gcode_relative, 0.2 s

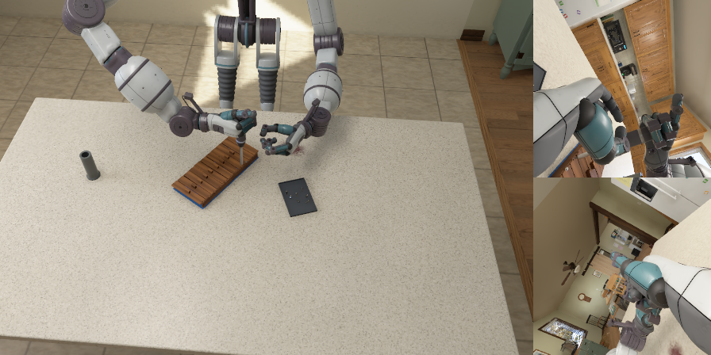R 538 102 264, -57 82 11, 82 57 -3, 0, tips 87 116 98, 32 48 85, 7 46 76. L 580 107 182, 15 -97 21, -99 -13 10, 1, tips 24 -43 133, 27 -74 136, 8 -54 92. Base. Camera 1721 210 1376, -63 -4 -77, -8 100 1

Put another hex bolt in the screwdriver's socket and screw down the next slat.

T1 G91 G1 X0.1 Y0.0 Z-0.3
T2 G91 G1 X0.0 Y0.0 Z0.0 A0.0 B0.0 C0.0 S1.2
